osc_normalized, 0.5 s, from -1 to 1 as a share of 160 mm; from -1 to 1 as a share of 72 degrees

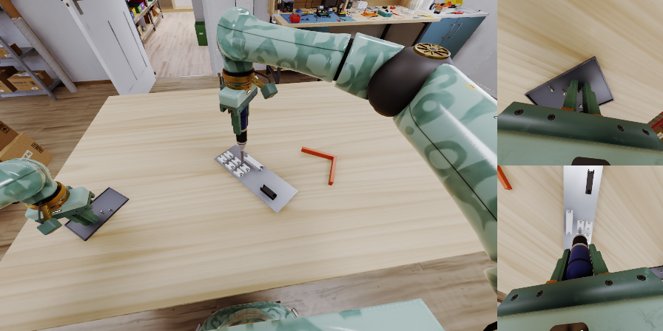R 581 -36 200, 0 0 -100, -83 55 0, 33. L 437 428 15, -1 0 -100, -25 97 0, 11. Base. Camera 179 -9 519, 62 -8 -78, -12 -99 0

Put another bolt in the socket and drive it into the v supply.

[0.000, 0.000, 0.000, 0.000, 0.000, 0.000, 0.58, 0.084, 0.031, 0.013, 0.000, 0.000, 0.000, 0.80, 0.000, 0.000, 0.000]
